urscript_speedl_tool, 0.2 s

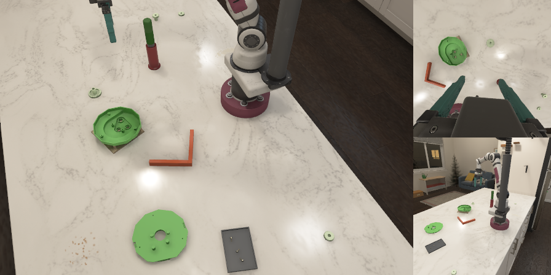R -292 667 919, -2 100 -3, -25 3 97, 80. Camera 943, -1 80 61, 100 1 0

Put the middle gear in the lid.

speedl(in_tool([0.007, 0.200, 0.095, 0.04, 0.06, 0.18]), a=5)
rq_move(128)
